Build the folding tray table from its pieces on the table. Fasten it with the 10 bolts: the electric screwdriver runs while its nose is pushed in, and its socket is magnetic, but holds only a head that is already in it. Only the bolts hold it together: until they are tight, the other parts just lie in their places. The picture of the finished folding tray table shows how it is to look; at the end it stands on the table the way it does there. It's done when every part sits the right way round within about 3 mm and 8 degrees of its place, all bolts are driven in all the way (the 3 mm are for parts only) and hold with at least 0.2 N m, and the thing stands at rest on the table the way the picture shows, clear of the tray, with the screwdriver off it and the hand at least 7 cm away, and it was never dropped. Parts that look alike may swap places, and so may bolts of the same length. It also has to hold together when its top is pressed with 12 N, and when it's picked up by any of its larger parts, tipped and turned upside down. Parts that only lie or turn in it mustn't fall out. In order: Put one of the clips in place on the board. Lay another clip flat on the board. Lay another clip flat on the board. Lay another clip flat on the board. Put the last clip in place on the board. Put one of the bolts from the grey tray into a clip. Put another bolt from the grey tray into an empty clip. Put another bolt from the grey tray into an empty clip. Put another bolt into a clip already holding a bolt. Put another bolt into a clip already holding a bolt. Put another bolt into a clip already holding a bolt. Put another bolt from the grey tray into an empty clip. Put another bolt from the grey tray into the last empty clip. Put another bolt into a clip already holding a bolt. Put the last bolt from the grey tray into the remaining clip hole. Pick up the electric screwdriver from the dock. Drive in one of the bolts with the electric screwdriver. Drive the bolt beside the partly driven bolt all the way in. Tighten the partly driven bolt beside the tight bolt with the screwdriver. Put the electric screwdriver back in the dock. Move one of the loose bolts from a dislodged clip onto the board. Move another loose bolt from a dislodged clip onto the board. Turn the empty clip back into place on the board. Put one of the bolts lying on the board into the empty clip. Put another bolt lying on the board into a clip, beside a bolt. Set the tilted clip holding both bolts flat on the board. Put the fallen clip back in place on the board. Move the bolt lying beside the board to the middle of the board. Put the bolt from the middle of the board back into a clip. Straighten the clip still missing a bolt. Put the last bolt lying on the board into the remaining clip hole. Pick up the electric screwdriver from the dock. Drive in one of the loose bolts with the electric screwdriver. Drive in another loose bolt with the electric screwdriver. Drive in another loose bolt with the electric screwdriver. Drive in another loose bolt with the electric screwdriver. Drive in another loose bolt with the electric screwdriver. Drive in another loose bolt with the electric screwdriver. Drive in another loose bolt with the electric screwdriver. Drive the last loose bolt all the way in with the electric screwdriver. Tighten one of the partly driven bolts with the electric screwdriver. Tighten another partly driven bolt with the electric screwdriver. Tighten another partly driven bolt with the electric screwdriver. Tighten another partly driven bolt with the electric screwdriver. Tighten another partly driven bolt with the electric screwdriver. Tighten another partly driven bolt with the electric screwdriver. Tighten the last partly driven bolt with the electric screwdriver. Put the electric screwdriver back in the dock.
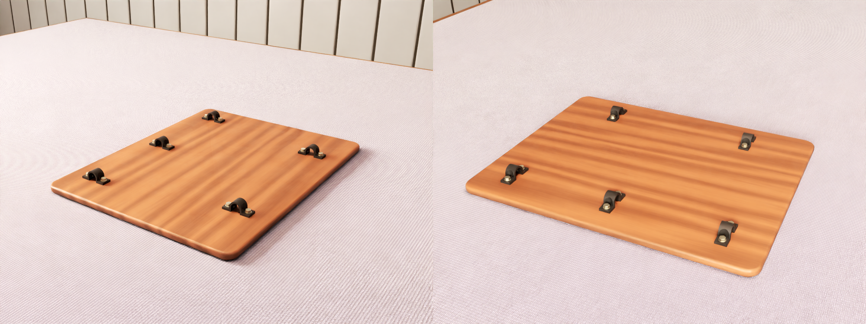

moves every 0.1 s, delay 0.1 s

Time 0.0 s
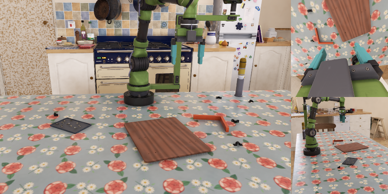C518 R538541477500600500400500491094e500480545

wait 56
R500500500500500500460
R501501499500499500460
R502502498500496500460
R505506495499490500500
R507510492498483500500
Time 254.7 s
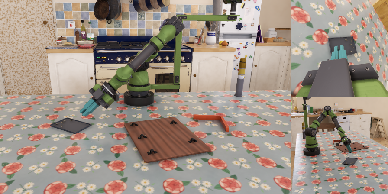C518 R437594475429566476431438536006e524501519

R535499494528476506500
R538500496531472505500
R540501497532470504500
R540501499532468503500
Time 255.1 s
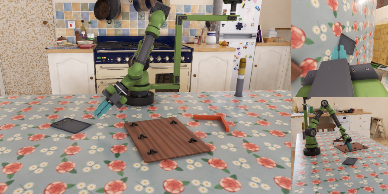C518 R453593473433571478432430479006e513490527

R541501503531467502500
R541502505530465500500
R541503506529465498500
R541503506528464496500
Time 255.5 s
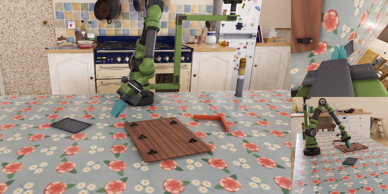C518 R470594474444580480458452424006e507486532

R540502508526463494500
R538502510524463492500
R535502511522464491500
R530502510519468491500
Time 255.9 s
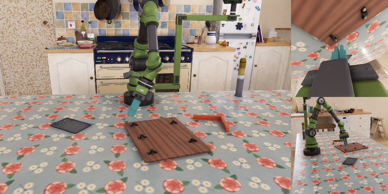C518 R485595477460591485497482402006e502483536

R523502508515474492500
R516505505510482494500
R509512503505490497500
R503516502502496499500
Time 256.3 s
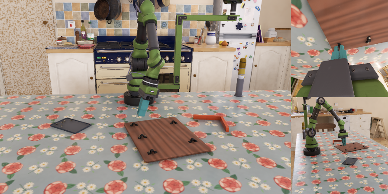C518 R494597480474596492529499404006e498483535

R500514501
R500509499
hold
R500501500
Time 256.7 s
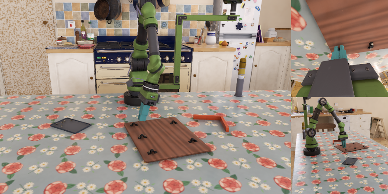C518 R494601480475596492530500405006e499485532

hold
R500500500
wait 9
R498501500
R496502499
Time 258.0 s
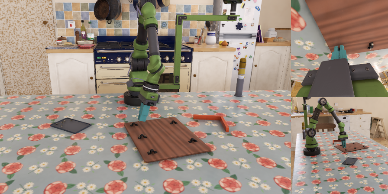C518 R494601480475596492530500405006e499485532

R495503499
R495504499
R495504499
R496504499
